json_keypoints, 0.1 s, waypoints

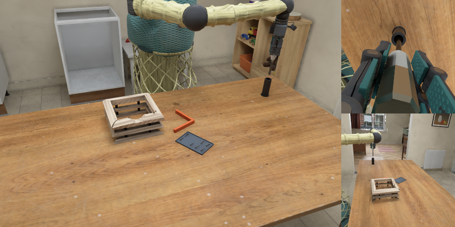R 645 327 275, -1 1 -100, 75 -66 -2, 31. Base. Camera 1705 -862 816, -74 39 -54, 46 89 1
{"arm": {"points": [646.1, 325.4, 394.8, 625.3, 343.8, 275.3, 664.0, 310.2, 274.3]}, "base": [0.0, 0.0, 0.000]}

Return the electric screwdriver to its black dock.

{"arm": {"points": [645.9, 323.9, 372.9, 636.7, 333.4, 253.2, 651.6, 319.4, 252.7]}, "base": [0.0, 0.0, -0.001]}
